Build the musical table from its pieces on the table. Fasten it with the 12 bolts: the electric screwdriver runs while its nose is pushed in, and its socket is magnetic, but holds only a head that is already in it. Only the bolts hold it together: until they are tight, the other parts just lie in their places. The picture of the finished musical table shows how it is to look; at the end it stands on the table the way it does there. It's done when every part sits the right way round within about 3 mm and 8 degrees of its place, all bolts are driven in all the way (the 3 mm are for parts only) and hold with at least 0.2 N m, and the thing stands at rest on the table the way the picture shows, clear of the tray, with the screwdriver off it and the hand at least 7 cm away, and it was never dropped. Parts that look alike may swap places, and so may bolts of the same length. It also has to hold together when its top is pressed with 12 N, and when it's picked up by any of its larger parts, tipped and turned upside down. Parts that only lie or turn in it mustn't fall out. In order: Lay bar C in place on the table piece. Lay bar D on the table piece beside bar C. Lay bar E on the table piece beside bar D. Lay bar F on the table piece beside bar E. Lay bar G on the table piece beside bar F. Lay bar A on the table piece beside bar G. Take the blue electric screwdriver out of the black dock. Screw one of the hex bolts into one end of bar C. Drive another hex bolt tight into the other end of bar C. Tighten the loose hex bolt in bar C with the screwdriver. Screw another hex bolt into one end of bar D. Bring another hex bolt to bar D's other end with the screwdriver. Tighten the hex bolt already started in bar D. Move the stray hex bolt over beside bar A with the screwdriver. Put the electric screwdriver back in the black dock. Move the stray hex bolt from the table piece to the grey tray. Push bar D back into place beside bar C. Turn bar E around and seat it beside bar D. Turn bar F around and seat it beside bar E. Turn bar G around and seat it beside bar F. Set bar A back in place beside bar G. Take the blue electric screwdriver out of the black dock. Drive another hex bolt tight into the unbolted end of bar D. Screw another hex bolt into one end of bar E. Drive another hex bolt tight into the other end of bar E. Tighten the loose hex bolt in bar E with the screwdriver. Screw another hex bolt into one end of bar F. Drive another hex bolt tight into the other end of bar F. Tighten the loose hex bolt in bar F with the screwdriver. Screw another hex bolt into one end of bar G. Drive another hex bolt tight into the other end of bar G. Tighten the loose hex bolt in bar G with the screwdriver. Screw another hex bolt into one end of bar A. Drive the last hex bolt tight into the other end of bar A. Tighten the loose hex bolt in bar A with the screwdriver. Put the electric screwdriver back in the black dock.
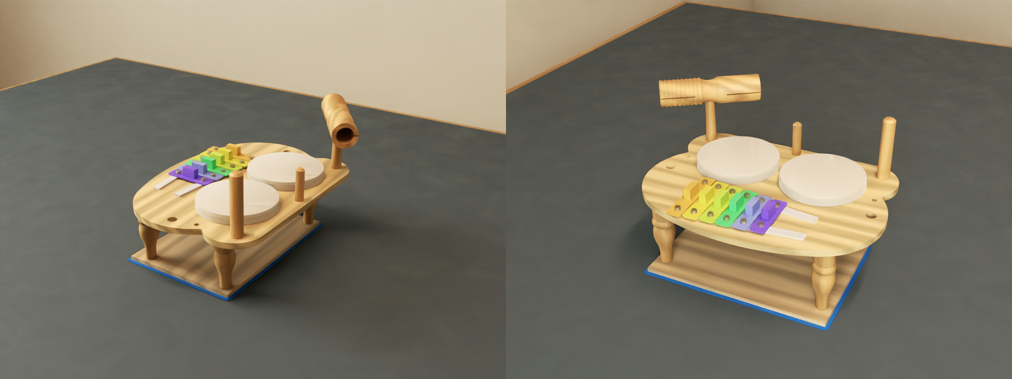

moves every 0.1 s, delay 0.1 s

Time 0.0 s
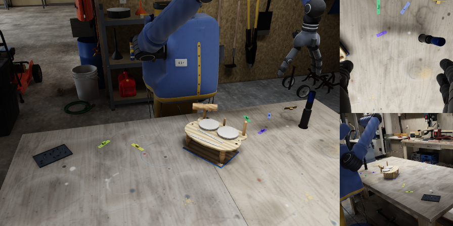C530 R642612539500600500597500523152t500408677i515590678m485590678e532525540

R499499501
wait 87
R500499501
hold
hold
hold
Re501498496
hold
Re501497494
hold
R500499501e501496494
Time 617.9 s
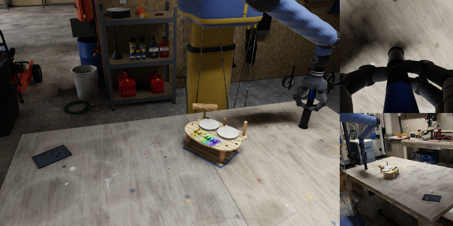C530 R675670558502600498585498447015t500480658i515518660m485515659e585531527

R499501501
R500501501
R501500501
R501500502
R500501502
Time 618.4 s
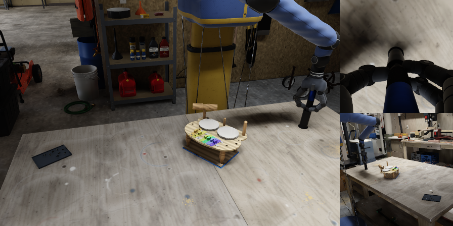C530 R675672558502600498585498447015t500480658i515518660m485515659e585532527

R500501502
R500501501
R500498501
hold
hold
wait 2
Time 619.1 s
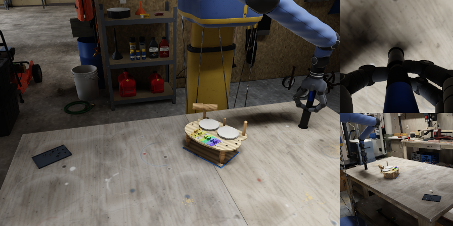C530 R675672558502600498585497447015t500479658i515518660m485515660e585533527

hold
hold
R500499502t500512493i500489494m500492496
Rt500504498i500496499m500497499
Rt500499500i500501500m500501500
Rt500498500i500502500m500502500
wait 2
Rt500498500i500501500m500502500
hold
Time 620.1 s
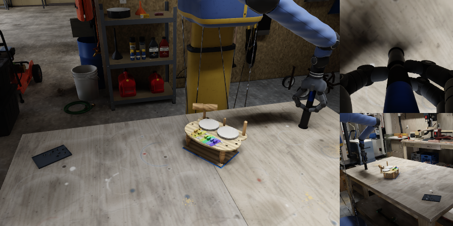C530 R675672558502600498585498447020t500477658i515521660m485517660e585533527

Rt500497499i500501499m500502499
R501499501t500498500
Rt500495500i500505499m500507499
Ri500505500m500509499
Rm500508500
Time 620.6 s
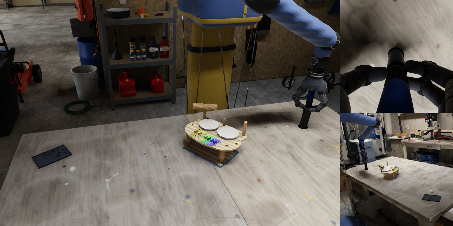C530 R675672559502600498585498447028t500473658i515524659m485523659e585533527

Rt500500501m500503501
Rt500497501i500505501m500504501
R500496501t500494501i500507501m500505501
R500491501t500495500m500505500
R500483502i500504500
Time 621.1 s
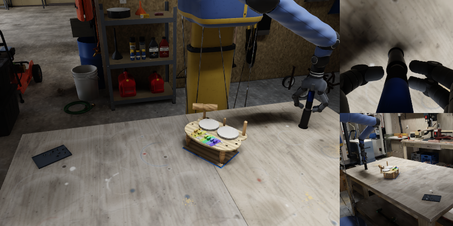C530 R675671559502600498585497447042t500467659i515531660m485531660e585533527

R500474502
R501466501e499478495
R501459501
R502452500
R501449499e497467495
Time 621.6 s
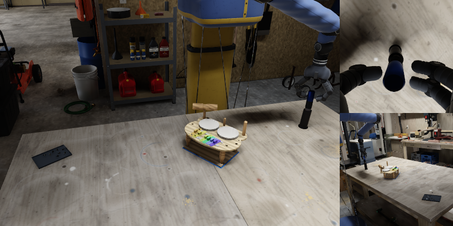C530 R675654559502600498585497447046t500465659i515534660m485533660e584523524

R501451499
R500456501
R499466501
R499470500e498480498
R500479501
